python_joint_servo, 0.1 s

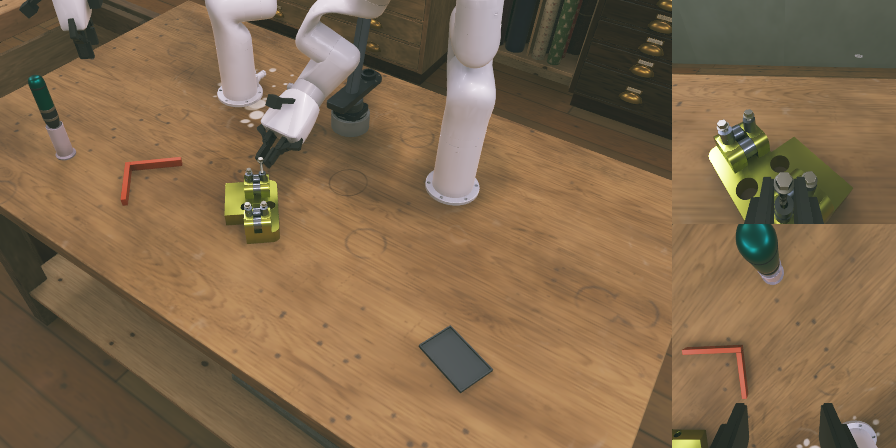R joints 47 -39 -48 128 -28 81 59, 405 -428 286, -1 0 -100, -74 -67 1, 50. L joints 61 5 15 148 -89 62 151, 321 -2 118, 89 0 -45, 1 -100 2, 14. Camera 1063 694 947, -57 -39 -72, -57 82 1
right.servo_j([0.827, -0.681, -0.845, 2.238, -0.496, 1.422, 1.031])
right.gripper.move(0.050)
left.servo_j([1.071, 0.082, 0.268, 2.587, -1.555, 1.073, 2.627])
left.gripper.move(0.014)

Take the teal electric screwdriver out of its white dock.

right.servo_j([0.875, -0.620, -0.986, 2.156, -0.515, 1.390, 0.932])
right.gripper.move(0.056)
left.servo_j([1.071, 0.087, 0.268, 2.587, -1.558, 1.074, 2.632])
left.gripper.move(0.006)
